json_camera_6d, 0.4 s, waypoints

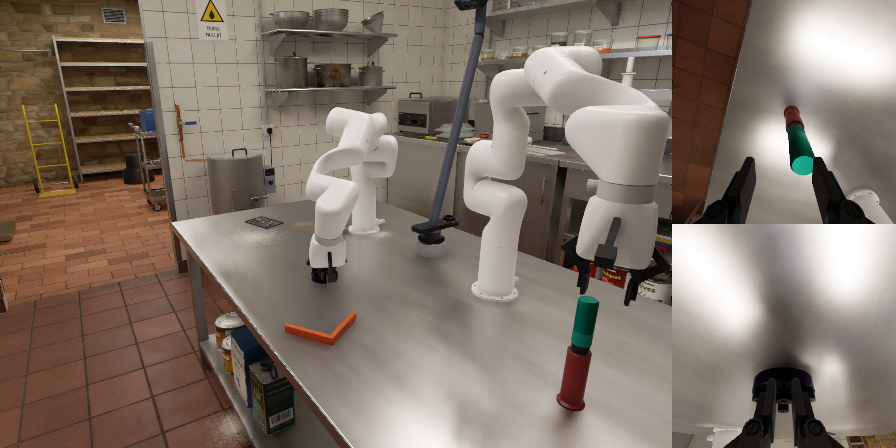R -29 138 1306, -6 70 71, -99 6 -13, 15. L 449 102 727, 2 95 31, -78 -18 60, 56. Camera 584, -2 -95 -31
{"right": {"position": [-0.029, 0.138, 1.306], "rotation": [0.134, 0.715, -0.686, -0.989, 0.058, -0.133], "gripper": 0.015}, "left": {"position": [0.449, 0.102, 0.727], "rotation": [-0.631, 0.252, -0.734, -0.776, -0.185, 0.604], "gripper": 0.056}}

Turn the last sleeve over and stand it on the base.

{"right": {"position": [-0.029, 0.143, 1.307], "rotation": [0.135, 0.715, -0.686, -0.989, 0.058, -0.134], "gripper": 0.000}, "left": {"position": [0.448, 0.102, 0.727], "rotation": [-0.633, 0.249, -0.733, -0.774, -0.185, 0.605], "gripper": 0.056}}
